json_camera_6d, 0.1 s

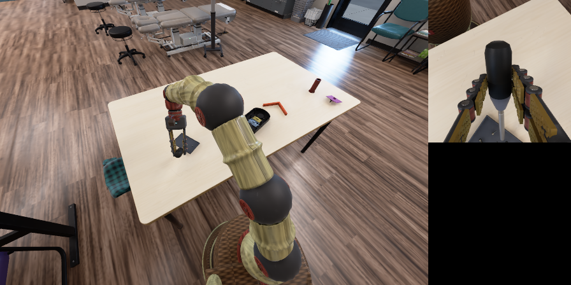R -174 43 792, 3 94 34, -100 5 -3, 36. Base. Camera 793, 0 -59 -81
{"arm": {"position": [-0.174, 0.043, 0.792], "rotation": [0.046, 0.338, -0.940, -0.998, 0.048, -0.032], "gripper": 0.036}, "base": [0.000, 0.000, 0.000]}

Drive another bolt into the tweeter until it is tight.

{"arm": {"position": [-0.177, 0.044, 0.793], "rotation": [0.048, 0.339, -0.940, -0.998, 0.047, -0.034], "gripper": 0.000}, "base": [0.000, 0.000, 0.000]}
